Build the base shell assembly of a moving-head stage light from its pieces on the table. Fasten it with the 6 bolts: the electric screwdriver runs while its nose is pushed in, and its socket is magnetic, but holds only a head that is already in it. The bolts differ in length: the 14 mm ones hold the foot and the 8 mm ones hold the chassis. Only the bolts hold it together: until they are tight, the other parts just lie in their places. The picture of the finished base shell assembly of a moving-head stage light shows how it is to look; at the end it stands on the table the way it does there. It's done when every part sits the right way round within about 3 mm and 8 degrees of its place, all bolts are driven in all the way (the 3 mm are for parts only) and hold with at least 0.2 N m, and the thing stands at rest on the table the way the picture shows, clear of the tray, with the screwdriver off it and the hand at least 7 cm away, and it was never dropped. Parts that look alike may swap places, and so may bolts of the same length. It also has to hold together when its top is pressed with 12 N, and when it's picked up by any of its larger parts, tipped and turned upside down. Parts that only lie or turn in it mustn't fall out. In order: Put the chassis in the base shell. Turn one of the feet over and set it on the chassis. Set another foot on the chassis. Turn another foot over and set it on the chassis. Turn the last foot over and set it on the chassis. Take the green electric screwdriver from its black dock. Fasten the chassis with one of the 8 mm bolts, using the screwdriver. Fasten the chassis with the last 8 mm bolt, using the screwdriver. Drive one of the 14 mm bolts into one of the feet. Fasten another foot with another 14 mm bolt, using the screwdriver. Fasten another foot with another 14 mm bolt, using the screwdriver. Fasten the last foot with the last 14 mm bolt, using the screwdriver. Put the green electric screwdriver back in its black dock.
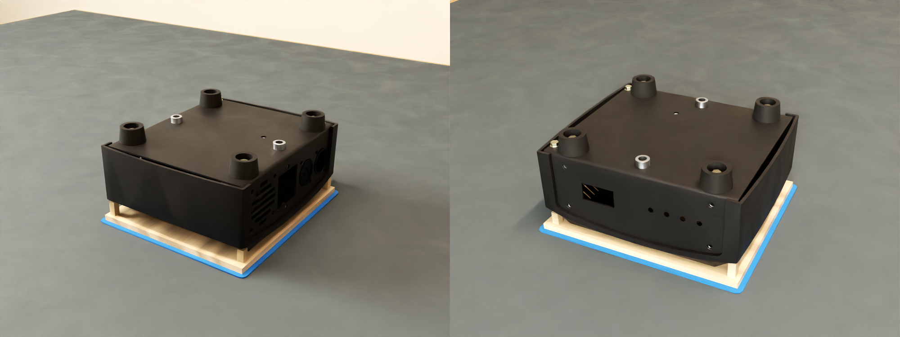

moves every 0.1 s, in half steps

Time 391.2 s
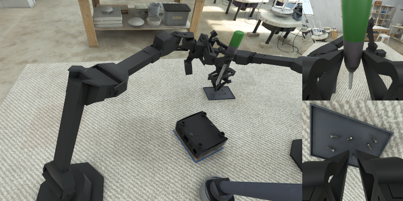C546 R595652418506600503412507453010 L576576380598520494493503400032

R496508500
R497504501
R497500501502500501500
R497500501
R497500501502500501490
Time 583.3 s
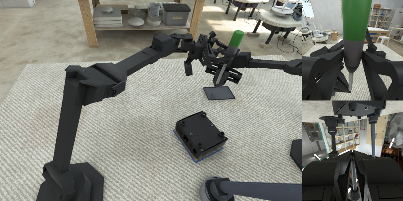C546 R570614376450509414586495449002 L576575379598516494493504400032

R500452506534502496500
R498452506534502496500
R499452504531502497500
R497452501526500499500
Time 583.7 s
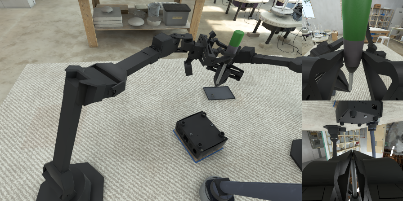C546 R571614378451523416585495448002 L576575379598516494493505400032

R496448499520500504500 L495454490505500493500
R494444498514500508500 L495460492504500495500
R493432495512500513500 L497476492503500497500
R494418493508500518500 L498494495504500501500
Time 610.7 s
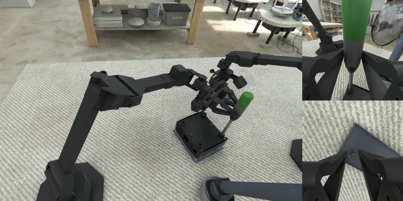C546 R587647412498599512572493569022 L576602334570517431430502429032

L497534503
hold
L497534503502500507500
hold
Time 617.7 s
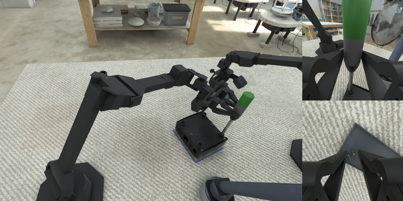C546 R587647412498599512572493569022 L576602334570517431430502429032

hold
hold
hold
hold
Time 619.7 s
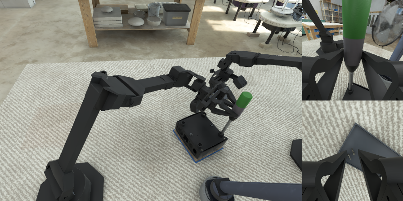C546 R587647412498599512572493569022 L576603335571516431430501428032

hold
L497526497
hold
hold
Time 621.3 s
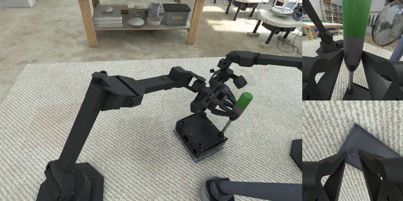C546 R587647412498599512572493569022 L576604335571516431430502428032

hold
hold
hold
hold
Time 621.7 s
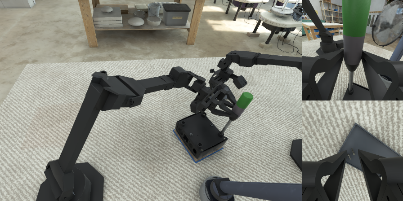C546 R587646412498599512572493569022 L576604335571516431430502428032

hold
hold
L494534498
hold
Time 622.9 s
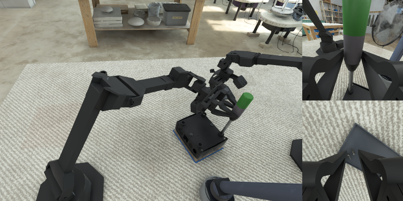C546 R587646412498599512572493569022 L576604335571516431430502428032

hold
hold
L493522495503502508500
L493506491506502507500
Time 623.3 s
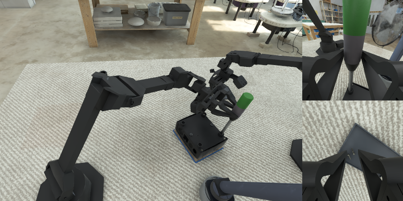C546 R587646412498599512572493569022 L576604334571516431430502429032

L493500491
L493500491505502504500
L495500496
hold
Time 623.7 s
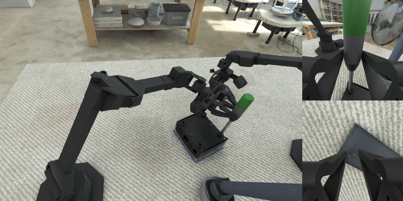C546 R587646412498599512572493569022 L575604334570518431430502429032

hold
hold
hold
hold
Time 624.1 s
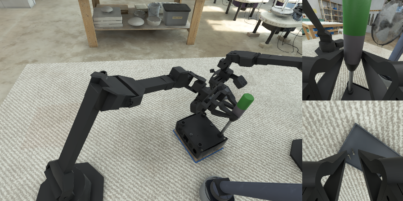C546 R587646412498599512572493569022 L575604334570518431430502429032

L497508501503500503500
L500524506502500505500
L501532509
L501534509
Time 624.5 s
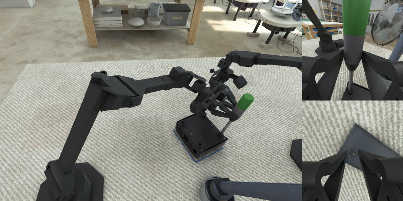C546 R587646412498599512572493569022 L576604334570517431430502429032

hold
hold
hold
hold
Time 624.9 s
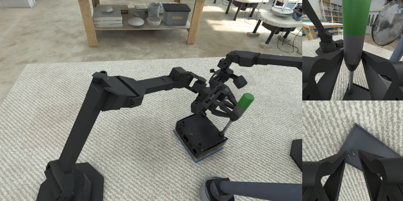C546 R587646412498599512572493569022 L576604334570516431430502429032

hold
hold
hold
L494522500
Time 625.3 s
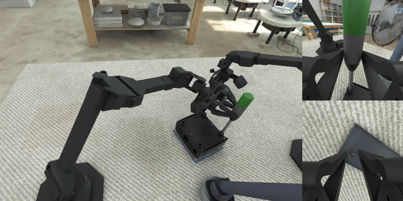C546 R587646412498599512572493569022 L576604334571516431430502429032

L489510496
L489506496504502506500
hold
hold
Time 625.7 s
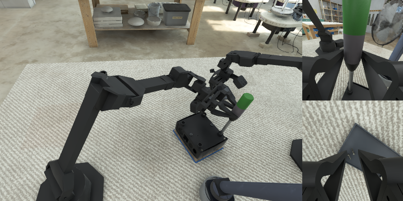C546 R587646412498599512572493569022 L575604334570517431430502429032

hold
hold
hold
hold
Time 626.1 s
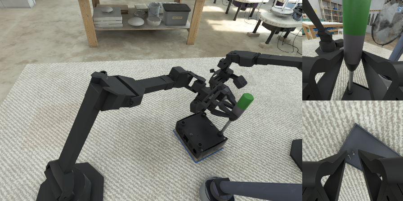C546 R587646412498599512572493569022 L575604334570518431430502429032

hold
L494512498
L498526499502502507500
L502536501501502509500
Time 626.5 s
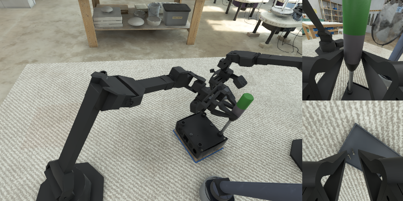C546 R587646412498599512572493569022 L575604334570518431430502429032

L503538499
hold
hold
hold
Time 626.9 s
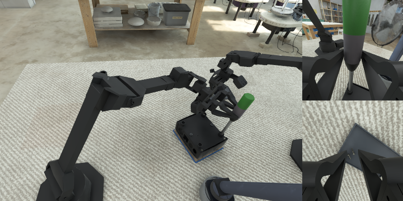C546 R587646412498599512572493569022 L576605334570517431430501429032

L497536501
hold
hold
hold
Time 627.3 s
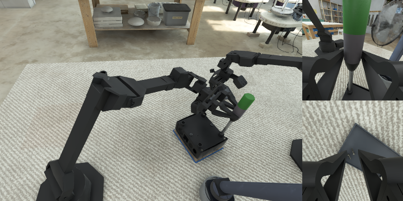C546 R587646412498599512572493569022 L576605334570517431429501429031

L497530501
L499524497503502508500
L497512497505502504500
L497496497506502502500
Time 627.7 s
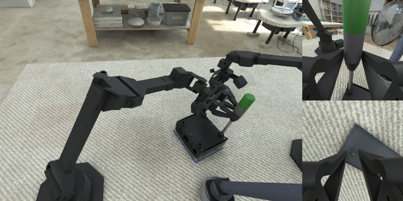C546 R587646412498599512572493569022 L576605334570517431429501429032

L496484499507500498500
L499476497505500498500
L499468497506500496500
L501464498507500494500
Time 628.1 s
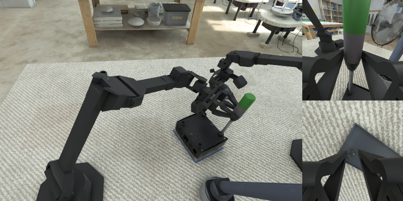C546 R587646412498599512572493569022 L576604334570517431429502429032

L501456498505500491500
L501448498506498490500
L501442498
L501436498507498488500
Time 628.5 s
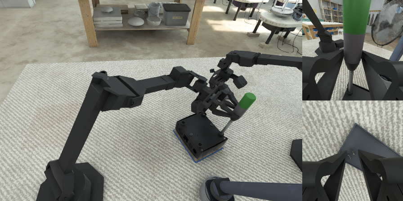C546 R587646412498599512572493569022 L576604334570517431430502429032

L499432497
L500430496506500485500
hold
hold
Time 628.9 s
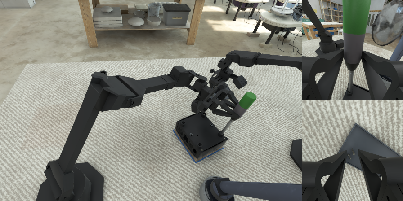C546 R587646412498599512572493569022 L576603334570517431430502429032

hold
hold
hold
hold
hold
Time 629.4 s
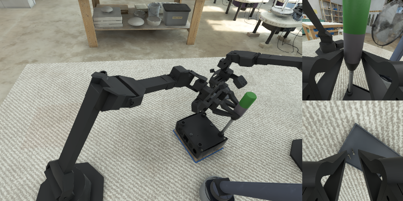C546 R587646412498599512572493569022 L576603334570517431430502429032

hold
hold
hold
hold
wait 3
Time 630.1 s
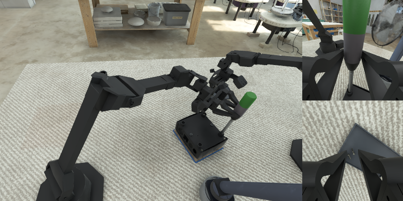C546 R587646412498599512572493569022 L576603334571517431430502429032

hold
hold
hold
hold
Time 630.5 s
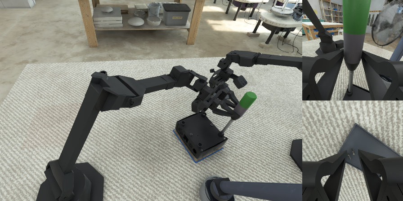C546 R587646412498599512572493569022 L576603334571517431430502429032

hold
hold
hold
hold
hold
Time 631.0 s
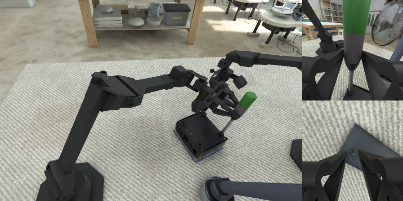C546 R587646412498599512572493569022 L576603334571517431430502429032

hold
hold
hold
hold
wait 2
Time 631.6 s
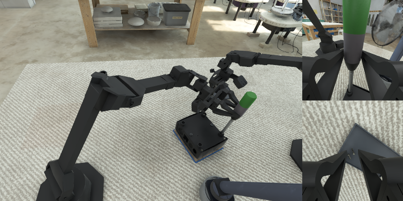C546 R587646412498599512572493569022 L576603334571517431430502429032

hold
hold
hold
hold
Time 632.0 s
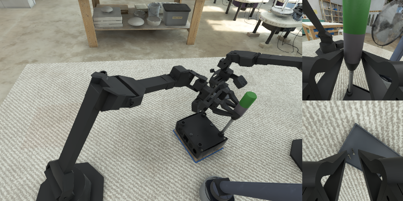C546 R587646412498599512572493569022 L576602334571517431430502429032

hold
hold
hold
hold
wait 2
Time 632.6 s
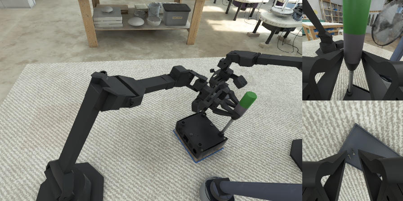C546 R587646412498599512572493569022 L576602334571517431430502429032

hold
hold
hold
hold
hold
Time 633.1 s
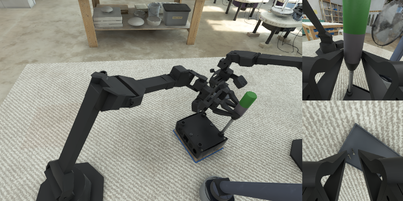C546 R587646412498599512572493569022 L576602334571517431430502429032

hold
hold
hold
hold
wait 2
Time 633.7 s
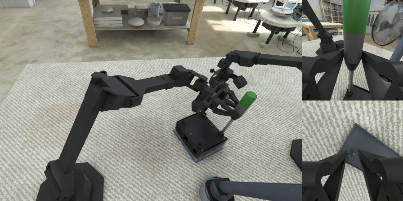C546 R587646412498599512572493569022 L576602334571517431430502429032

hold
hold
hold
hold
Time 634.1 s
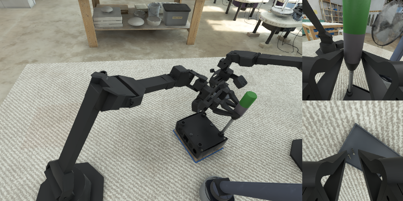C546 R587646412498599512572493569022 L576602334571517431430502429032

hold
hold
hold
hold
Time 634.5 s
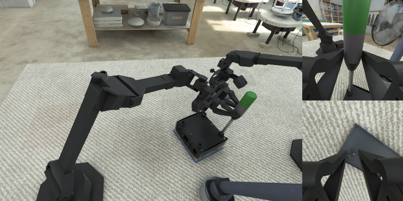C546 R587646412498599512572493569022 L576602334571517431430502429032

hold
hold
hold
hold
hold
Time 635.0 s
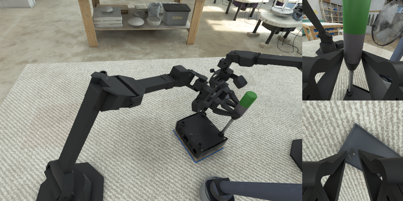C546 R587646412498599512572493569022 L576602334571517431430502429032

hold
hold
hold
hold
hold
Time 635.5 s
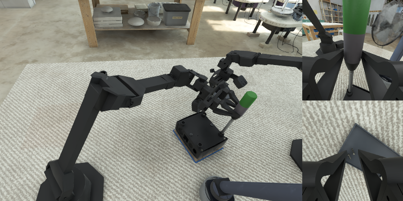C546 R587646412498599512572493569022 L576602334571517431430503429032

hold
hold
hold
hold
hold
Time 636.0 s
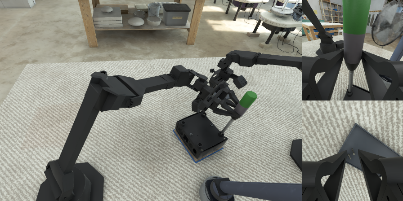C546 R587646412498599512572493569022 L576602334571517431430503429032

hold
hold
hold
hold
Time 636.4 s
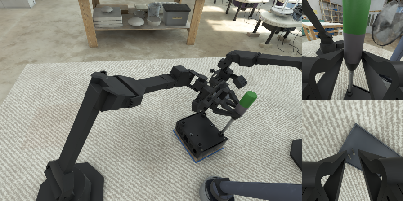C546 R587646412498599512572493569022 L576602334571517431430503429032

hold
hold
hold
hold
hold
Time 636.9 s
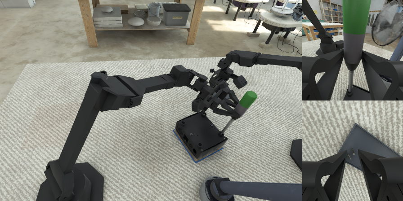C546 R587646412498599512572493569022 L576602334571517431430503429032

hold
hold
hold
hold
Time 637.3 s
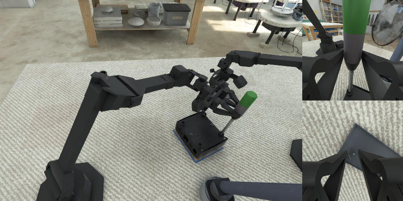C546 R587646412498599512572493569022 L576602334571517431430503429032

hold
hold
hold
hold
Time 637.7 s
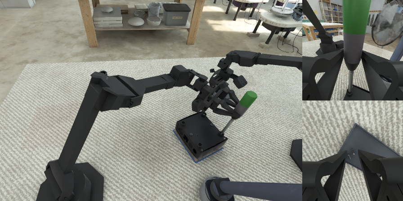C546 R587646412498599512572493569022 L576602334571517431430503429032

hold
hold
hold
hold
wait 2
